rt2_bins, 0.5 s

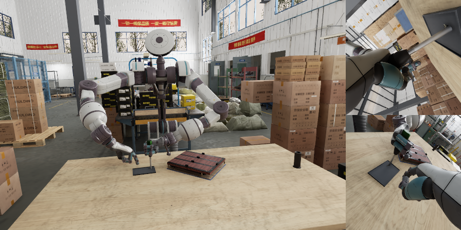R 667 -288 99, 0 0 -100, -26 97 0, 0, tips 44 95 117, 40 136 149, 8 50 80. L 598 -144 158, 98 -19 3, 20 98 -9, 0, tips 48 -77 128, 29 -50 82, 8 -50 81. Base. Camera 1887 -155 630, -97 13 -19, 14 99 -3

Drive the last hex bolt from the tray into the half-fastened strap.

0 128 128 128 128 128 128 255 128 128 128 128 128 128 128 128 128 127 124 128 128 128 128 255 128 128 128 128 128 127 128 128 128 128 128 128
